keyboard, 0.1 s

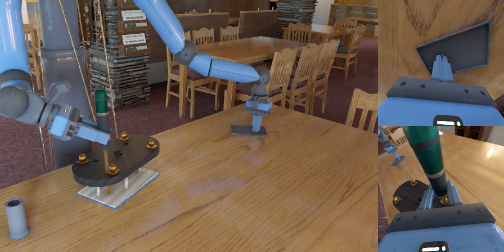R -204 361 796, 89 43 17, 19 -1 -98, 30. L 306 558 1348, 1 100 -1, -82 1 57, 2. Base. Camera 573, 1 38 92, 100 -3 0

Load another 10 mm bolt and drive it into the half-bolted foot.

R> x30 L> x2
